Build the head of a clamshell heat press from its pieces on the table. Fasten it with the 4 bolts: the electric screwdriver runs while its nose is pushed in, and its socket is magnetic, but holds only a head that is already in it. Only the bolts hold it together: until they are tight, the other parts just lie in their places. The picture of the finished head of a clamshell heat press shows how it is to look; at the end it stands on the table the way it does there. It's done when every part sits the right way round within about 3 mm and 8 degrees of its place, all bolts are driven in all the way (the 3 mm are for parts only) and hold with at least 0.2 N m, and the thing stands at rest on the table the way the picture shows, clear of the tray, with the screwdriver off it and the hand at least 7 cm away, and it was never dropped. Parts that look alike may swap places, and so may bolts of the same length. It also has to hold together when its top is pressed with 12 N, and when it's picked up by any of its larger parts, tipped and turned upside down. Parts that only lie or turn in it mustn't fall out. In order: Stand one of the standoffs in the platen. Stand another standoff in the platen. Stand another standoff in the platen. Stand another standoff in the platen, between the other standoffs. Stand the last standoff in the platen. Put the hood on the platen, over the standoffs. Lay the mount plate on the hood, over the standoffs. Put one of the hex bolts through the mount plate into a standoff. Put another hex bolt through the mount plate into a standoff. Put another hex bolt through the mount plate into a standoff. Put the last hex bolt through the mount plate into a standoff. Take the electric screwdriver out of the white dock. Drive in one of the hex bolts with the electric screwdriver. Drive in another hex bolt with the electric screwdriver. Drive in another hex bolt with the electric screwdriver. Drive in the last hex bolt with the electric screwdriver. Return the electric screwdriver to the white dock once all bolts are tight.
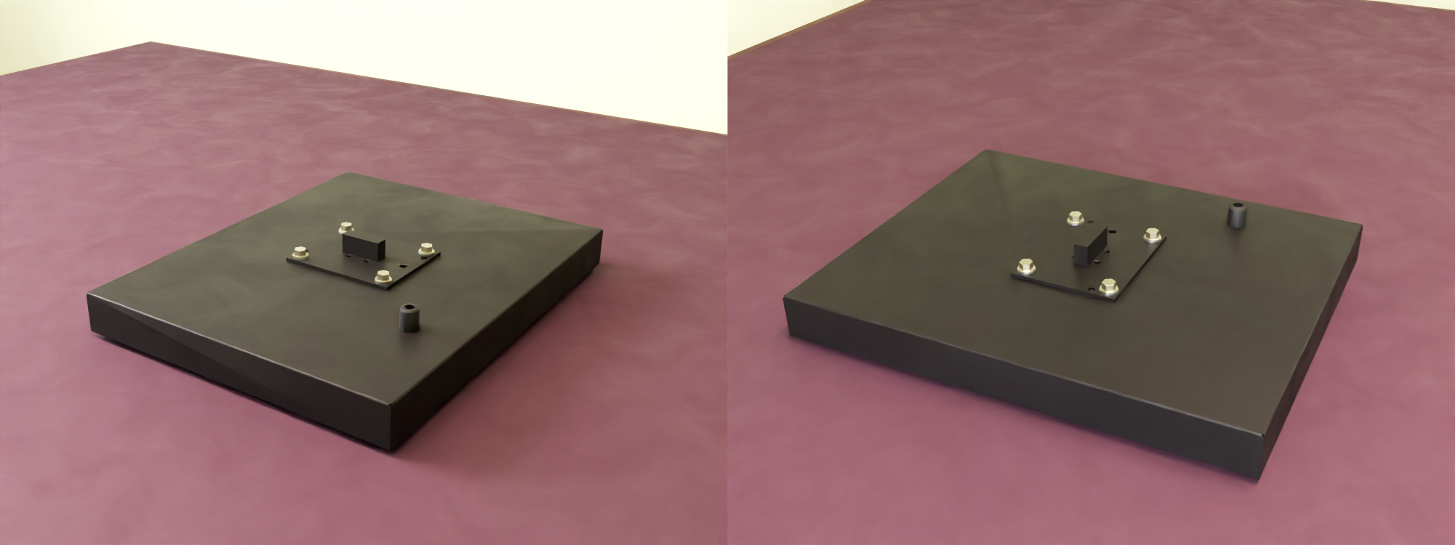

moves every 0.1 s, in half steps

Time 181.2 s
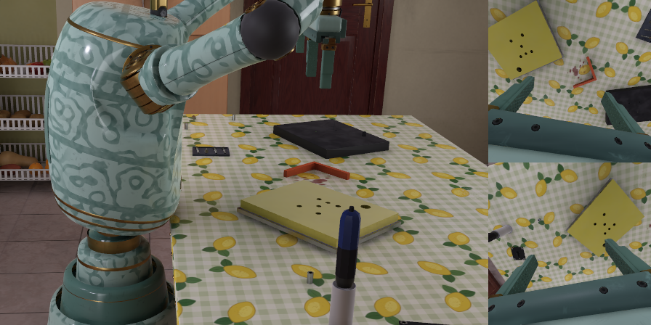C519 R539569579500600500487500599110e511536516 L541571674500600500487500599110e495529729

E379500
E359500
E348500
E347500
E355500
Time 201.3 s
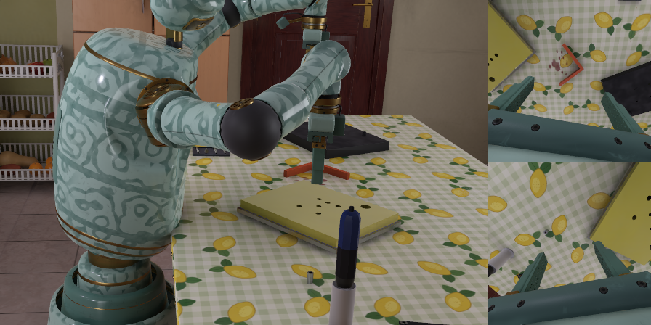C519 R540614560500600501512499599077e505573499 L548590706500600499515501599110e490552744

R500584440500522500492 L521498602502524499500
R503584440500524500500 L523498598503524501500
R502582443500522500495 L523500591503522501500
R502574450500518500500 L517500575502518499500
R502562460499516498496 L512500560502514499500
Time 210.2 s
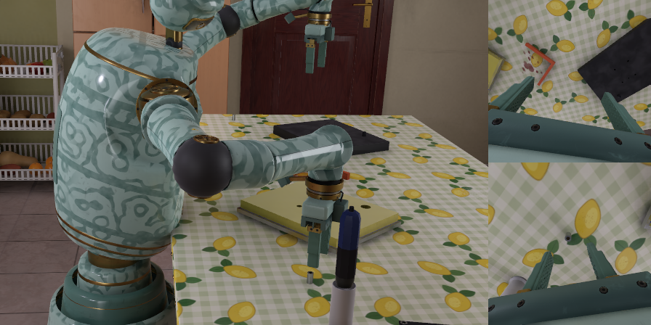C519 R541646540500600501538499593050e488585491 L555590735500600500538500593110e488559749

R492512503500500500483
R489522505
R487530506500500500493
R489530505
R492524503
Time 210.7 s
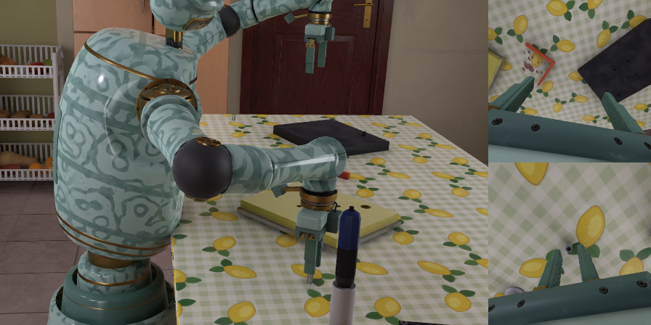C519 R538653541500600501538500593026e487586491 L555590735500600500538500593110e488559749

R496518501
R499514498
R499508498
hold
hold
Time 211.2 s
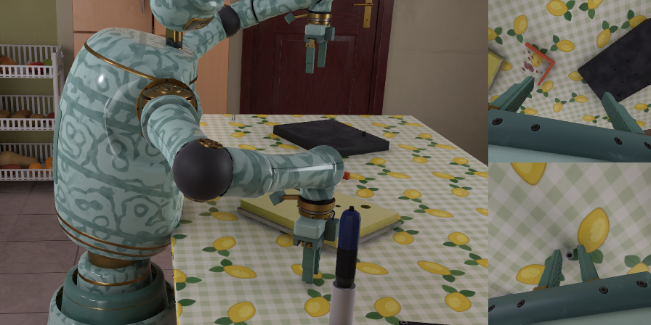C519 R538656541500600501538499593026e487587491 L555590735500600500538500593110e488559749

R500498500499500498474
hold
hold
hold
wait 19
R498496501
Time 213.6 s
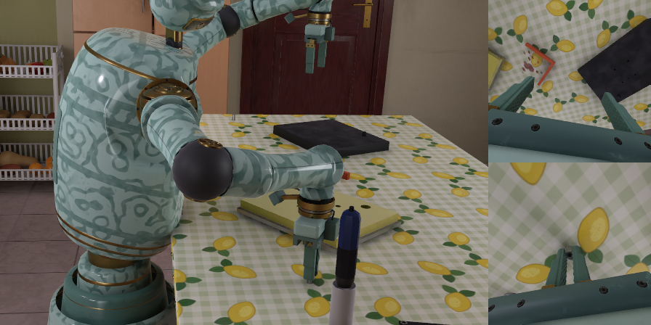C519 R538656541501600500538500593011e487587491 L555590735500600500538500593110e488559749

R498488501
R500474500
R501456504501502502500
R504442519501508502500
R508442550501518504500
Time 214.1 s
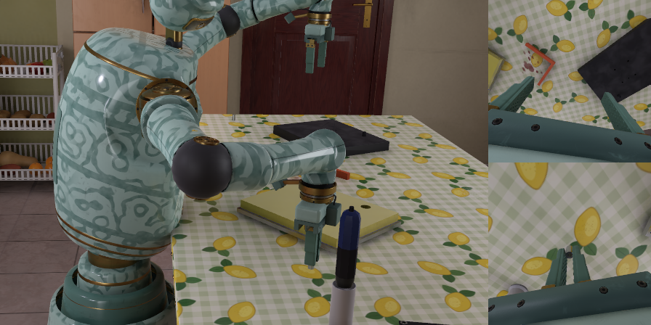C519 R538647543500600501540499592011e488586491 L555589735500600500538500593110e488559749

R511452580503526508500e575478529
R513470597506532508500 Le503504501
R512484603506534508500e589486546
R513494605507534507500
R514494606509536506500
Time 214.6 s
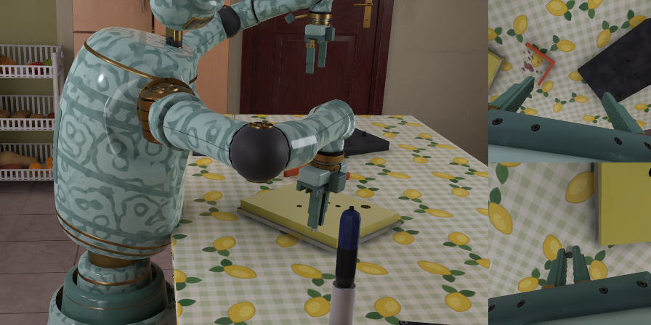C519 R542640569493600505565501576011e511582502 L555590735500600500538500593110e488559749

R512496606509536506500
R516496608509536506500
R518496609511536505500
R516494608509536503500
R514494606509536503500
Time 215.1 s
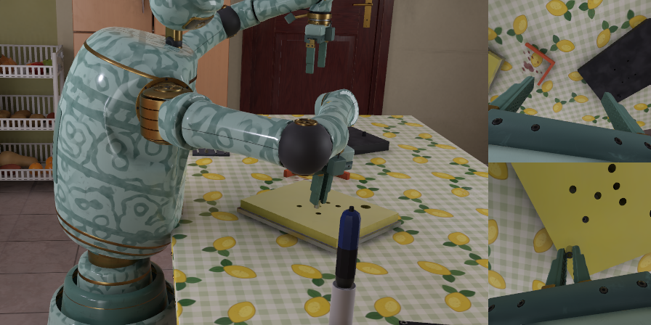C519 R546638598491599514587500550011e530585520 L555590735500600500538500593110e488559749

R514498606511534502500
R518500604511534502500
R517500595510532500500
R513504583508528502500
R512514567507522500500
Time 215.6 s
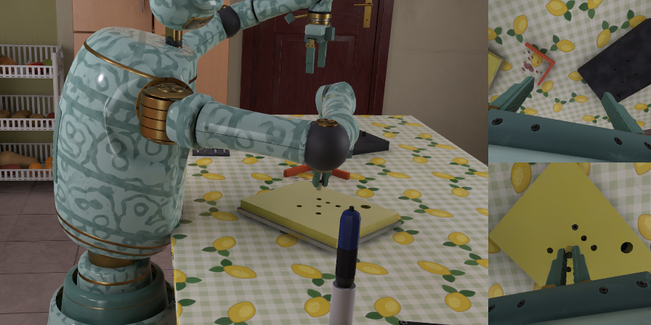C519 R550638624494597524598501522011e540590540 L555590735500600500538500593110e488559749

R509526545506516498500
R506534527504510499500
R503530512
R501518502502502499500
R499508498
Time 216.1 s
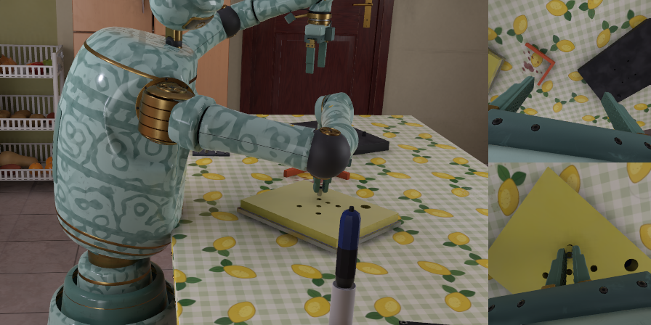C519 R552645631496596527599500513011e541595545 L555590735500600500538500593110e488559749

hold
hold
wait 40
R498500501
R498504504
R498508504
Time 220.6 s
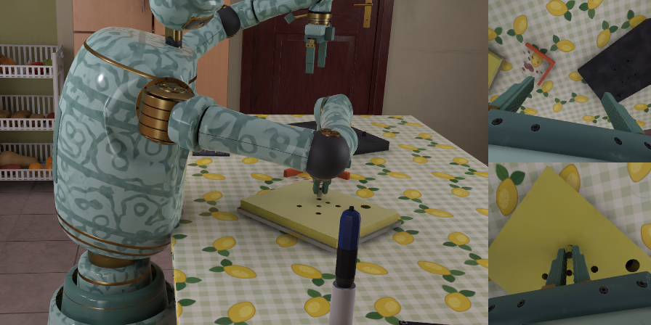C519 R552646632496596527599500513011e541596545 L555590735500600500538500593110e488559749

R499508503
R500506500
R501506497
hold
R499504496
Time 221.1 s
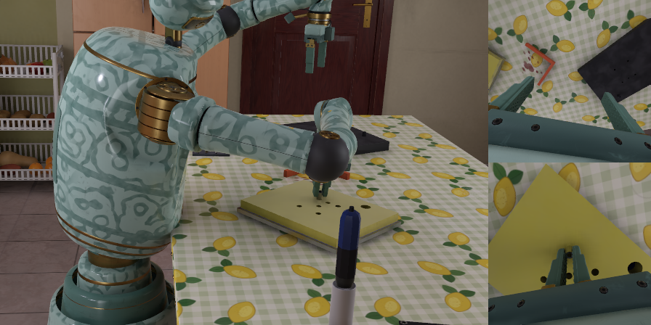C519 R552648632496596528599500513011e540597545 L555590735500600500538500593110e488559749

hold
R499504496
R499502496496500498500
R501500497491500497500
R499498498484500499500
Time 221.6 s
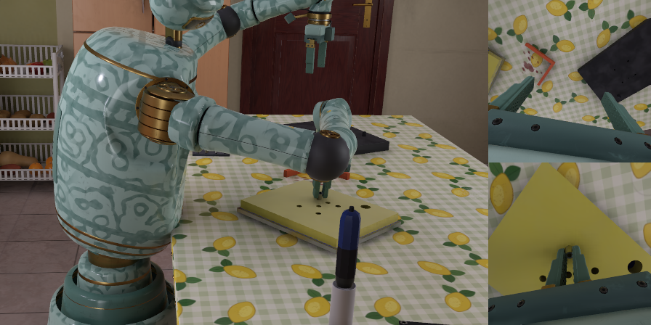C519 R552648631498597525599499513011e541596546 L555590735500600500538500593110e488559749

R500498500479500497500
R498498501476500497500
R499498503475500495500
R499500503478500496500
R499502503486500497500
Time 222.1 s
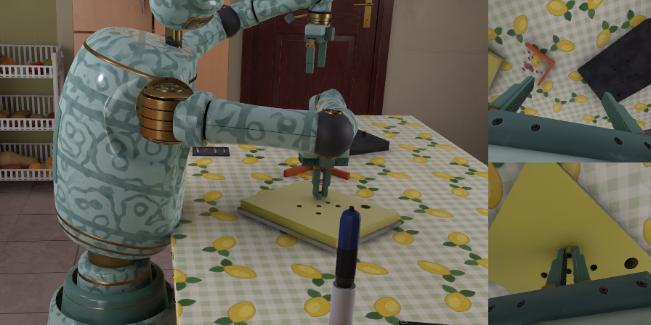C519 R552648632500600503599500513011e544588558 L555590735500600500538500593110e488559749

R499502503494500499500
R499502503
R499504503
R499506503
hold
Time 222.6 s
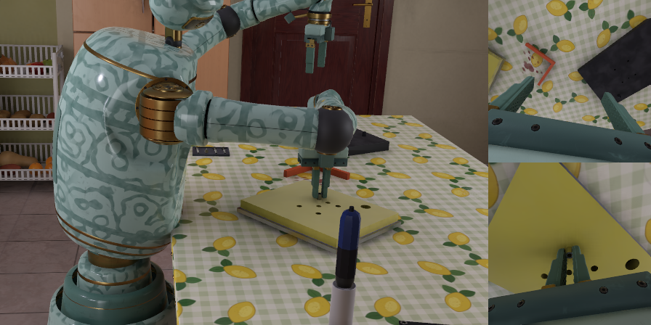C519 R552649632500600500599500513011e544588560 L555589735500600500538500593110e488559749

hold
hold
hold
hold
hold
R499500503
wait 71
R498498501
R498498501500500500515
R498498501500500500509
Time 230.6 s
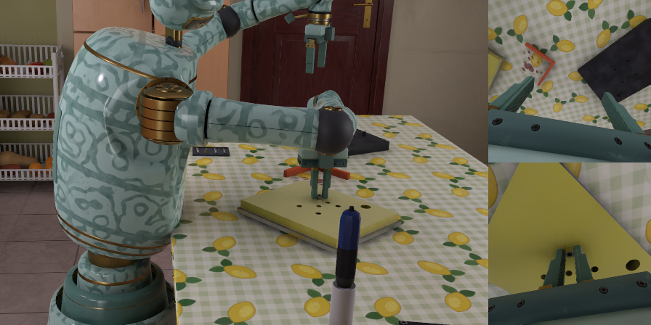C519 R552650632500600500599500513026e544588560 L555590735500600500538500593110e488559749

hold
R499498498
R499494498
R500486500
R498470497
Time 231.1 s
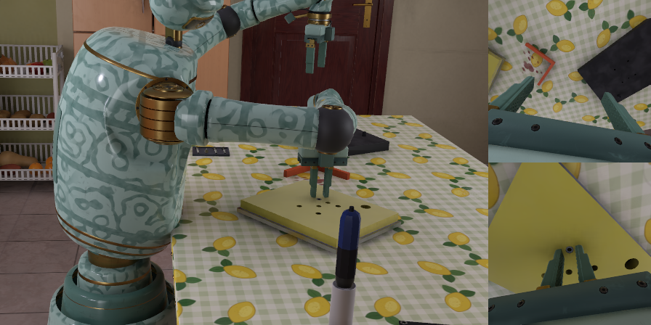C519 R552648632500600500599500513020e544587560 L555590735500600500538500593110e488559749

R495452486500502500500
R489442466500506500500
R481440440500510500500
R476442422500514500500
R474448412500516500500
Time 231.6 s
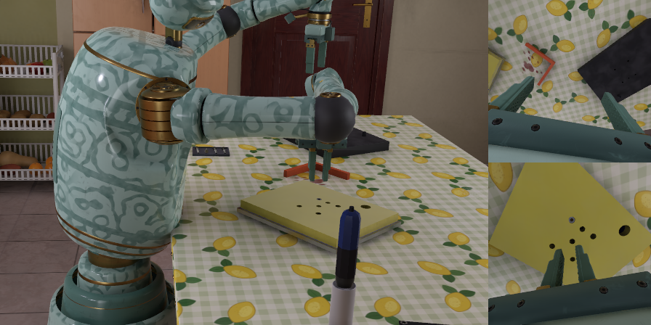C519 R548634620501600500600499506020e542579547 L555590735500600500538500593110e488559749

R471454408498516501500
R470456407498516501500
R469456405498516501500
R469458405498516501500
R469460405499516503500
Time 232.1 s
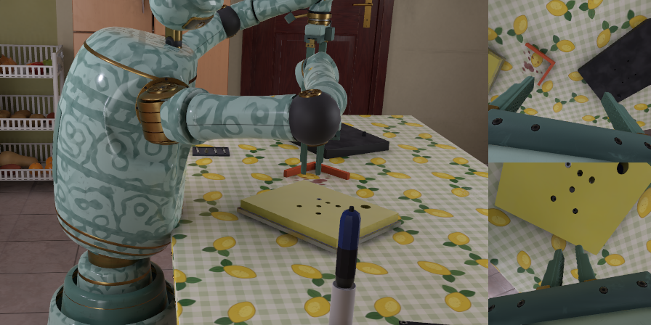C519 R540622595501600501600499491020e530573523 L555590735500600500538500593110e488559749

R469458405499516503500
R469456405498516501500
R470456407498516501500
R470456407498516501500
R469458405498516501500
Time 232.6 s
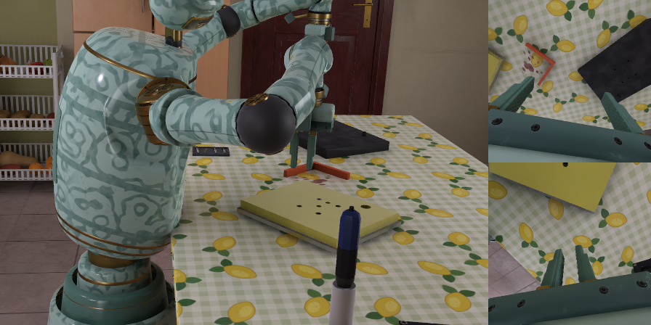C519 R533610569501600501597499476020e509571502 L555590735500600500538500593110e488559749

R470466402498516501504
R471474401498518501500
R470484399501518502500
R469496398504518499500
R467510399503518498504
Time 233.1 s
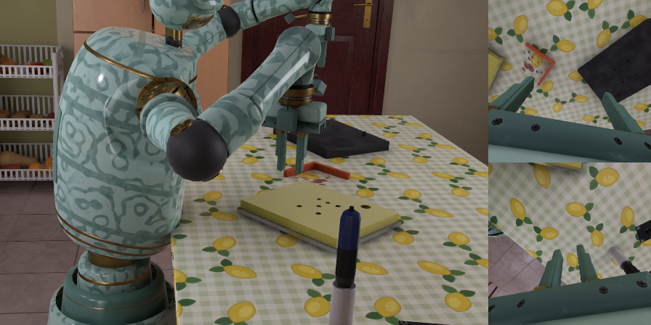C519 R525604542502600504592500461024e482581490 L555590735500600500538500593110e488559749

R468522403505516497500
R470532407506516498504
R471540408506516498500e388526506
R472544410507516495505
R470546409505516494500
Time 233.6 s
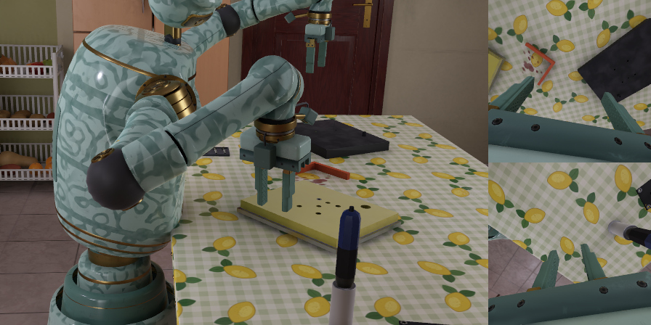C519 R517613517506599510585500447037e453592489 L555589735500600500538500593110e488559749

R471548408505516494504
R474548409507516495500
R472546410508516494505
R471546408507516493500
R471546408505516494505e467522520
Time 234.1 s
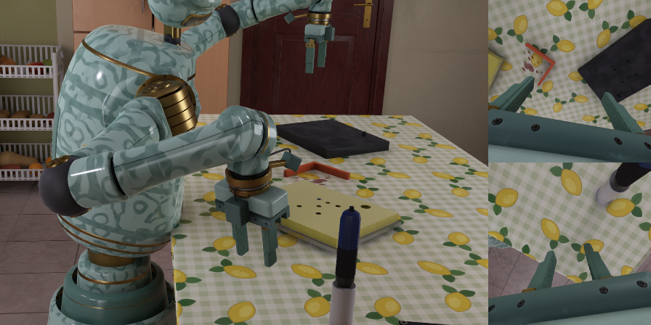C519 R509626492514598517576500435046e435597495 L555589735500600500538500593110e488559749

R473548407504516492500
R477546406504516492504
R474544409505516494500e496514505
R474544416505514494503
R482540428503512493500
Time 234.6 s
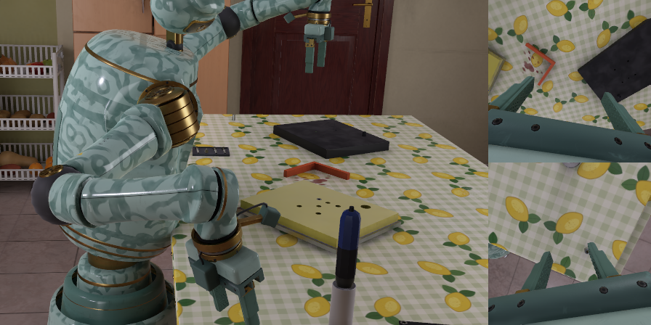C519 R503638469523595521566500425058e432602497 L555589735500600500538500593110e489560749

R484534441501510494500
R486532454501510497500
R489530466
R496522483e506514501
R498514494499502498505 Le499494498
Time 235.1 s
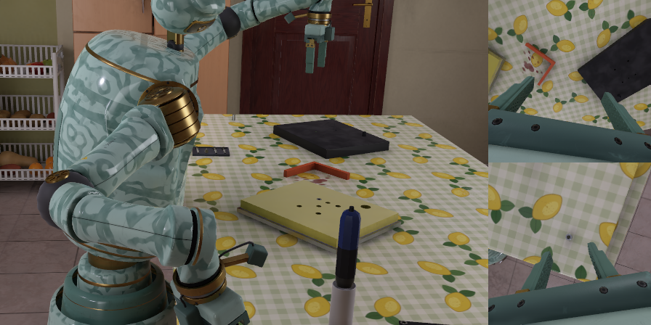C519 R500647458527594521562500421058e434604497 L555590735500600500538500593110e489560749

hold
R497500499500500500500
hold
R500500500500500500505
R500500500500500500505
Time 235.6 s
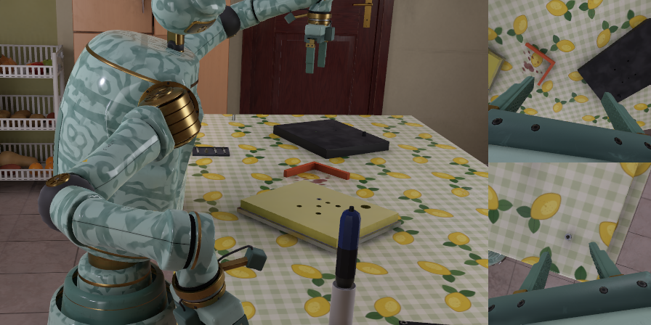C519 R500647458527594521561500421063e434605497 L555590735500600500538500593110e488559749

R497498499500500500497
hold
R500500500
hold
hold
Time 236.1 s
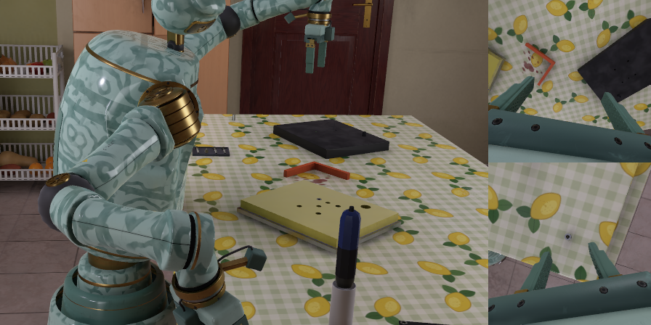C519 R500648458527594521561500421060e434605497 L555590735500600500538500593110e488559749

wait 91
R500500500500500500491
R505504504
R511510509500500500482
R517516515
R522524519500500500493
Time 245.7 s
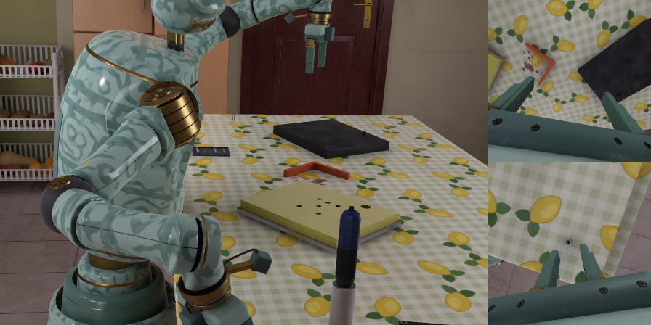C519 R502650459527594521561500421033e435607497 L555590735500600500538500593110e488559749

R520524515
R514520510
R505518504
R501514502
R498508501
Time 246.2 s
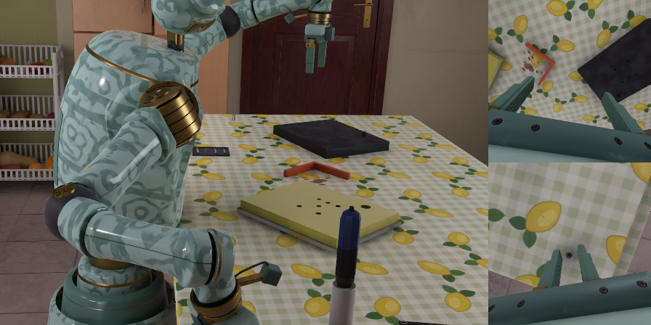C519 R506656462527594521561500421026e436610498 L555589735500600500538500593110e488559749

hold
hold
R500498500500500500473
hold
hold
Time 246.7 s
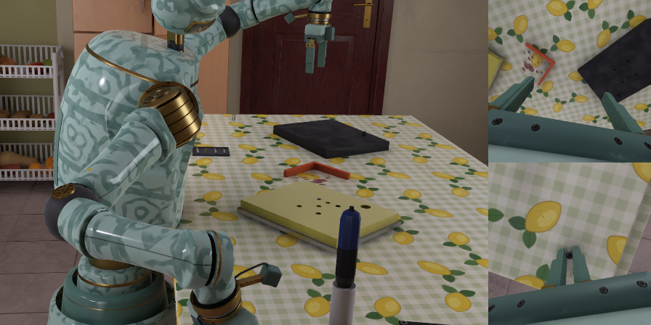C519 R506656462527594521561500421011e436610498 L555590735500600500538500593110e488559749

hold
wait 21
R500494500
R498486501e500500500
R499470503
R501450509500498500500
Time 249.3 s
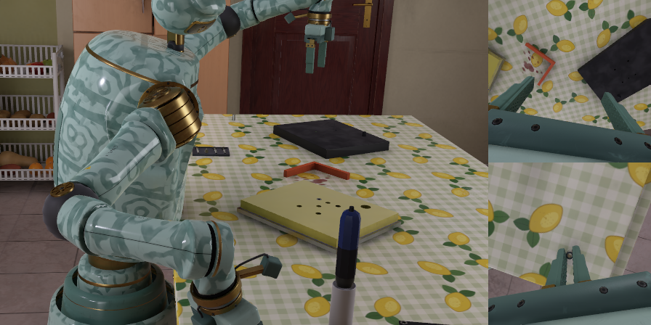C519 R506653462527594521561500421011e436609498 L555590735500600500538500593110e488559749

R509442528498492501500
R518446558498484504500e498484497
R526456581498478504500
R531472595499474503500
R532488600499472503500e511502495
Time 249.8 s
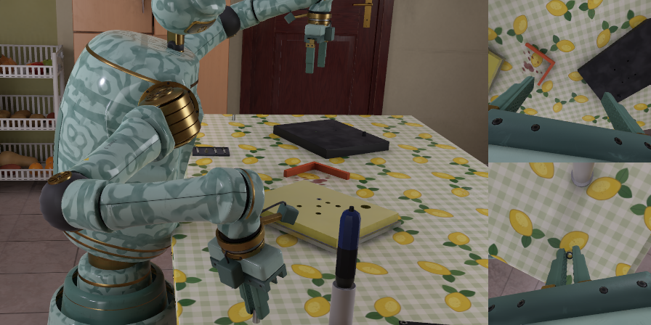C519 R512640481521595522574499433011e435604497 L555589735500600500538500593110e488559749

R533494601498470504500
R534496603497470502500e527504489
R532496604498472501500
R497500499500500500500
hold
